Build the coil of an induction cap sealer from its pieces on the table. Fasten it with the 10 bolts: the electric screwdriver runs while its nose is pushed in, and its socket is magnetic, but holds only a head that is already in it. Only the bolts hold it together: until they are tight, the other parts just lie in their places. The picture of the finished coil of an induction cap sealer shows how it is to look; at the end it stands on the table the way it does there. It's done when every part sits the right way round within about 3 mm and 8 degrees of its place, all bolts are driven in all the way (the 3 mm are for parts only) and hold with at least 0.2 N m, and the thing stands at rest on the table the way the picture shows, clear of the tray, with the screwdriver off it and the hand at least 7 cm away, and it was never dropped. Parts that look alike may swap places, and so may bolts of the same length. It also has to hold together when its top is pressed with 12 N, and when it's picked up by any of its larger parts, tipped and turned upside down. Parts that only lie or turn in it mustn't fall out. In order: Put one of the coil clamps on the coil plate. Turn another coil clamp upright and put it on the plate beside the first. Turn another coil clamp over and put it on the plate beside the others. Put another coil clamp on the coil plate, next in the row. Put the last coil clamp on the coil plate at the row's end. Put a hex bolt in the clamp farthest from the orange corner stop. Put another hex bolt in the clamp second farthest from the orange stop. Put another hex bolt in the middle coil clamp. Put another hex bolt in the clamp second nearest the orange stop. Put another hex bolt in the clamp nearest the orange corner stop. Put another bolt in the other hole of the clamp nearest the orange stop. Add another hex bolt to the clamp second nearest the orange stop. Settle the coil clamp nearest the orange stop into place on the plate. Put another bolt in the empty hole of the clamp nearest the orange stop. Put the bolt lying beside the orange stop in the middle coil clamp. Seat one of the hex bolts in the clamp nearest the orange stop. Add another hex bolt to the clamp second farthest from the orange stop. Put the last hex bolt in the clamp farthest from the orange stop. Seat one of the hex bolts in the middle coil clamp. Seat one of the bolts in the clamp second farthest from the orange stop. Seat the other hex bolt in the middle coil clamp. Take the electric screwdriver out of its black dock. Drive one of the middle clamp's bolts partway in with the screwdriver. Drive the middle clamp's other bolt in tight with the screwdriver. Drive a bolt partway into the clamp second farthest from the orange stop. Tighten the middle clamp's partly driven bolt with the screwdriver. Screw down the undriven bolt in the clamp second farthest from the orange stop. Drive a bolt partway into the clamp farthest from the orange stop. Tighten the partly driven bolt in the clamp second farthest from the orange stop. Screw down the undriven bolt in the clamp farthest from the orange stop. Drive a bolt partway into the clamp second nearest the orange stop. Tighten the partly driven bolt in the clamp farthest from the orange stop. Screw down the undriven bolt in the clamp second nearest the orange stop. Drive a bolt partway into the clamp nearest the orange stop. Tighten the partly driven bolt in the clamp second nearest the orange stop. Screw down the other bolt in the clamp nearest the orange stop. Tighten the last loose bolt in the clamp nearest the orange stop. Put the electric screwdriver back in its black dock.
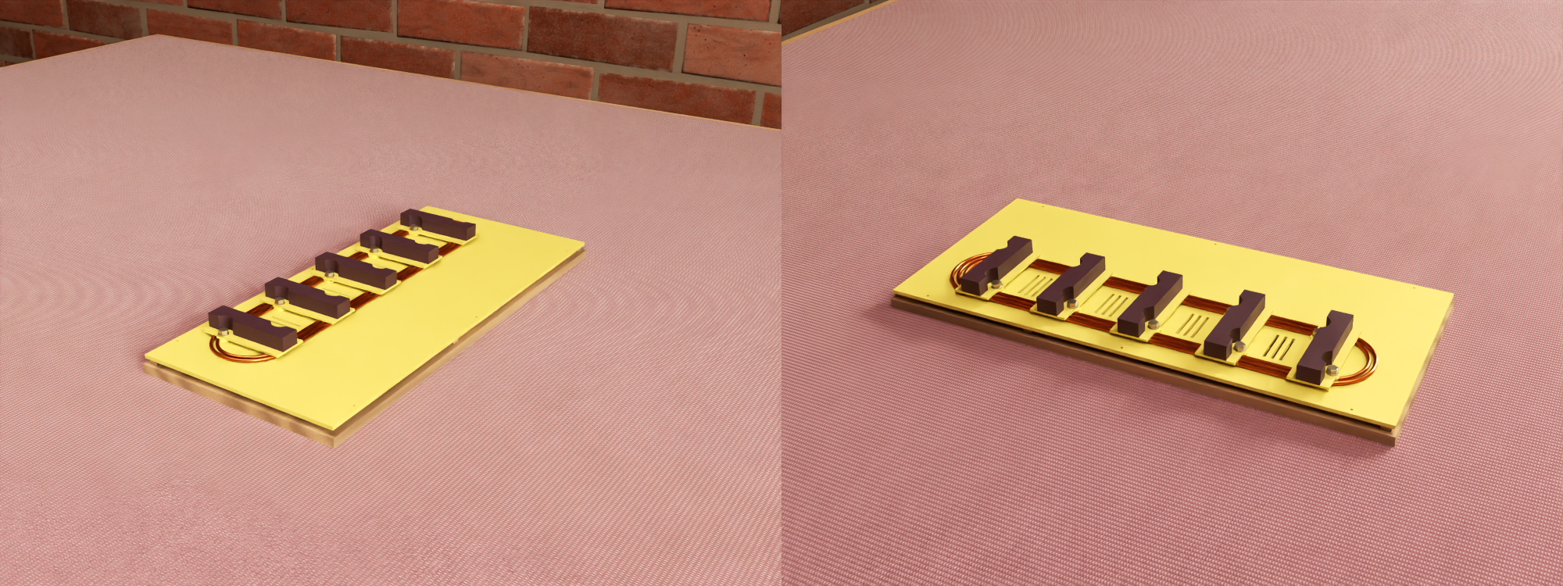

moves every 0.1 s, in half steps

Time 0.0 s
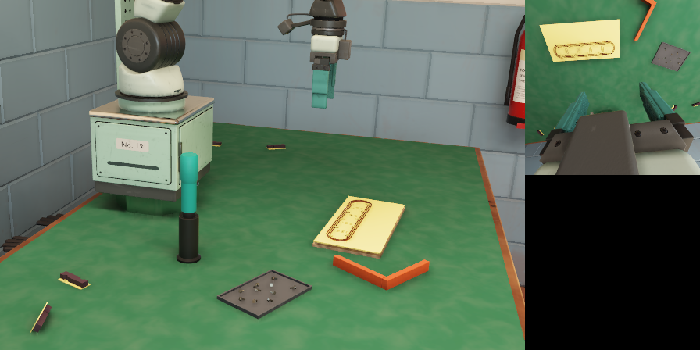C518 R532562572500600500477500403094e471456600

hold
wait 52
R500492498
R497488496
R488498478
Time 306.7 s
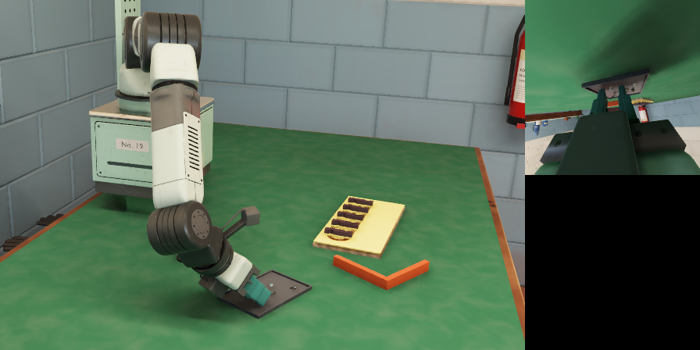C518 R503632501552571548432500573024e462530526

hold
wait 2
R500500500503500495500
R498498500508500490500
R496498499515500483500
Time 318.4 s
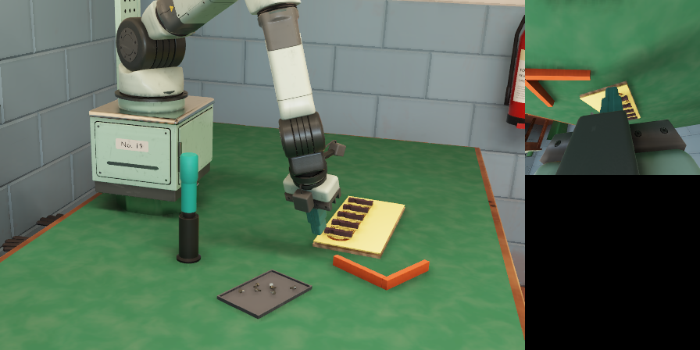C518 R529621544525589537417500556000e494495556

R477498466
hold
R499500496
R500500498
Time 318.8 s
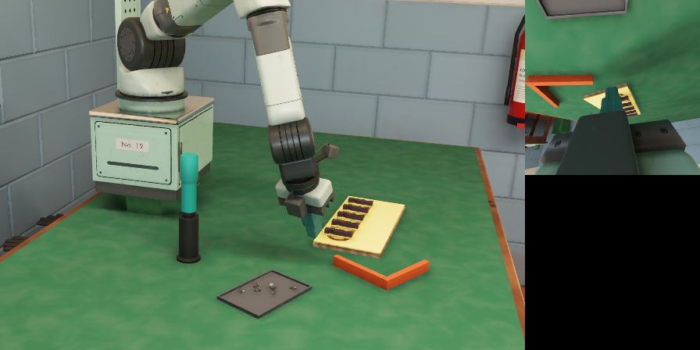C518 R530621545526588539417500555000e490497552

R500500500500500500524
hold
R500500500
hold
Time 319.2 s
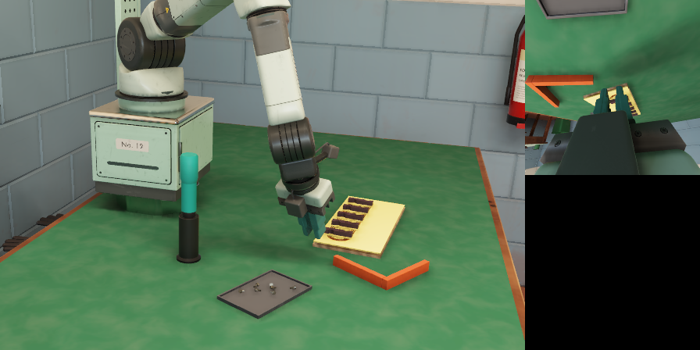C518 R530621545526588539416500555022e490497552

hold
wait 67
R500498500
R500492498
R497486494500502500515
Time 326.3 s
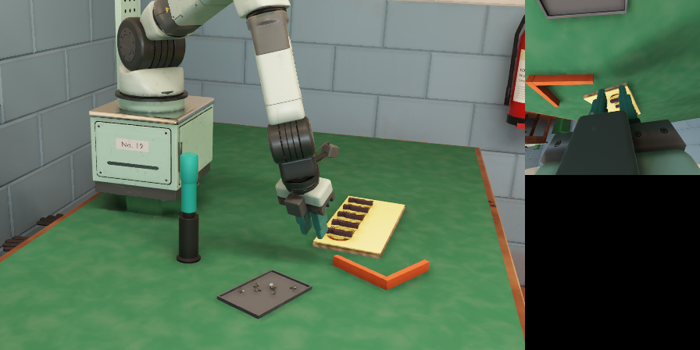C518 R530620545526588539417500555024e490496552

R483488473500506500500
R466494447498512500540
R452498426498518502540
R445498415498524502540
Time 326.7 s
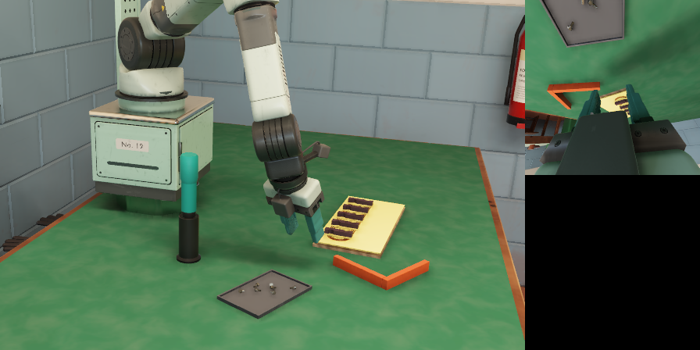C518 R523618535529589536422500562055e485496549

R445500411496528503535
R445500415496528503500
R446502418498524502500
R448506426498520502500
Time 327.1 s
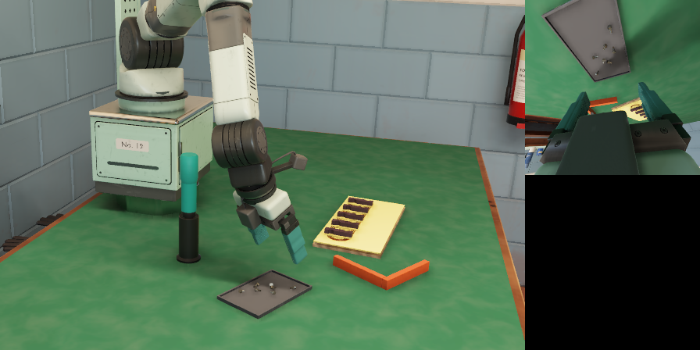C518 R511618516533590528436500576090e478498543

R462510448498514502500
R481512473
R492508489
hold
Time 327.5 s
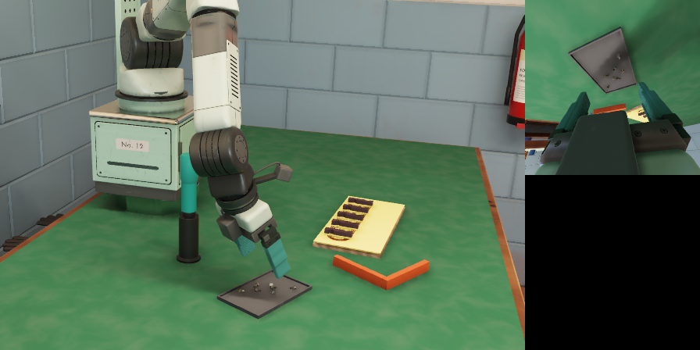C518 R505620508534590526440500580090e475501540

hold
hold
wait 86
R500500500500496498500
R499502504502486498500
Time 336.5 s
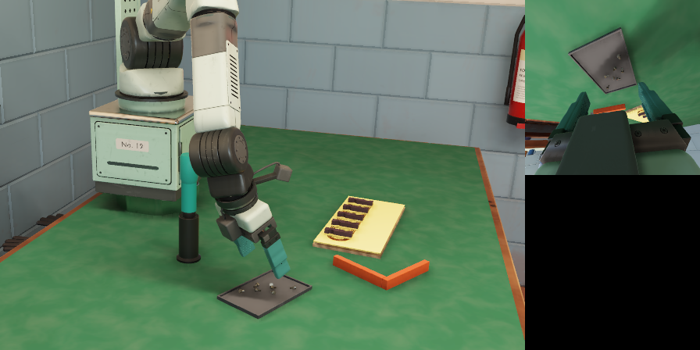C518 R505620508534590526439500580090e474501539

R498504509505474495494
R496506509507458493500
R495506507509450492493
R496504509511446494493
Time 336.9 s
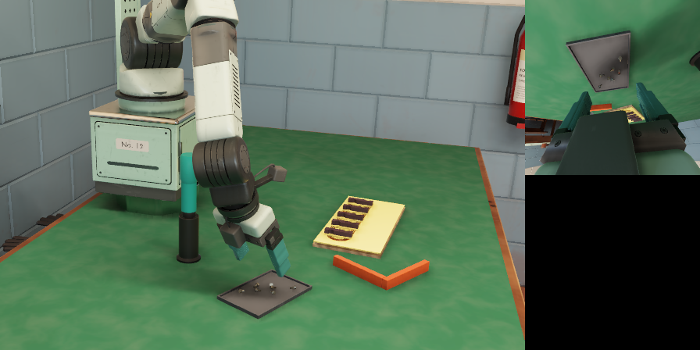C518 R504622510529587539420500559083e474507537

R495504507511444494500
R495504507511446494493
R495504507511446496500
R495504505512444498493
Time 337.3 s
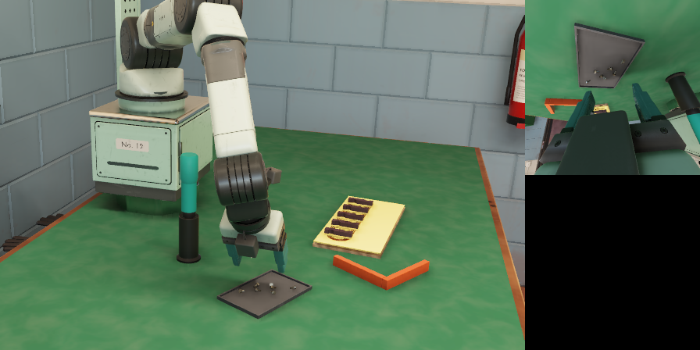C518 R503622511515583554404500527070e477517534

R494504503512444500500
R494504503513446502493
R495504505513446502500
R495504505513444502493
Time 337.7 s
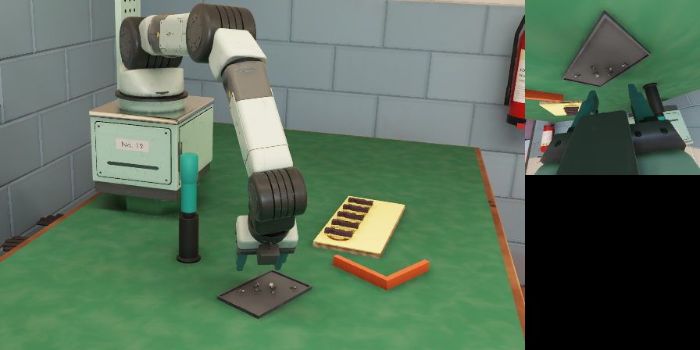C518 R502623512487577563402500480056e483528535

R494504503511446504500
R496504503511446506493
R496504503512444508500
R496504501510446508493
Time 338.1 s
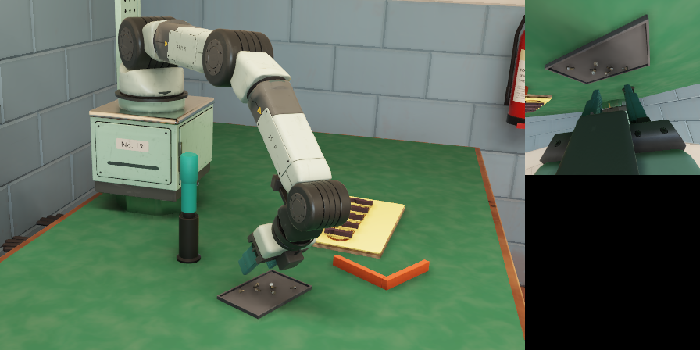C518 R501624513458570558419500441042e491538538

R498504500508446509500
R498504500508444509493
R498506500506444511500
R500504500504446511496
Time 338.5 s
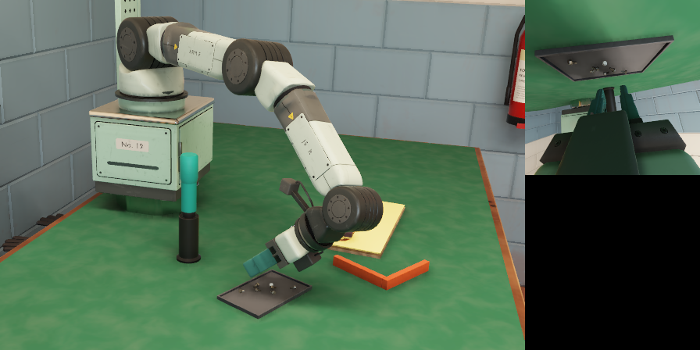C518 R500625513436565542446500416028e500542545

R500504500504446511500
R500504498504444511500
R500504500502444512500
R500504500500444512500
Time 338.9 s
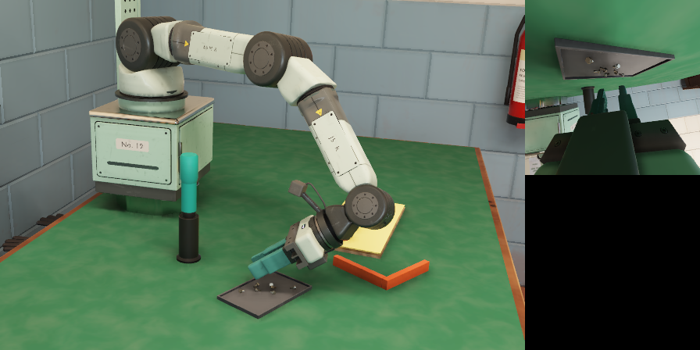C518 R500626513418556508490500400024e509539555

R502504500498446513500
R504504499498444513500
R502504500496444513500
R502506502496446511500
